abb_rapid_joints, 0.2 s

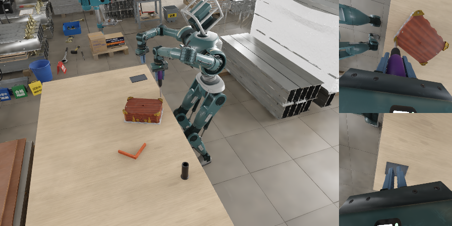R joints 73 69 -67 115 -93 99 -75, 401 -318 222, 0 0 -100, 87 49 0, 9. L joints 125 27 -114 114 -63 73 -14, 376 75 283, 0 0 -100, 100 0 0, 34. Torso joints 400. Base. Camera 767 1464 1185, -24 -72 -65, -95 33 -2
T_ROB_R: MoveAbsJ [73.1,69.1,-67.1,114.9,-92.6,98.7,-74.6], vmax, fine, tool0;
T_ROB_R: g_MoveTo 9.2;
T_ROB_L: MoveAbsJ [125.2,26.8,-114.4,113.6,-63.0,72.6,-14.1], vmax, fine, tool0;
T_ROB_L: g_MoveTo 34.5;
Set_torso [399.7];
Set_base [0.0,0.0,0.0];

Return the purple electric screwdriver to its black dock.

T_ROB_R: MoveAbsJ [73.0,69.1,-67.2,115.0,-92.6,98.7,-74.6], vmax, fine, tool0;
T_ROB_R: g_MoveTo 9.6;
T_ROB_L: MoveAbsJ [125.3,26.8,-114.1,113.4,-62.6,73.0,-14.2], vmax, fine, tool0;
T_ROB_L: g_MoveTo 0.0;
Set_base [0.0,0.1,0.0];
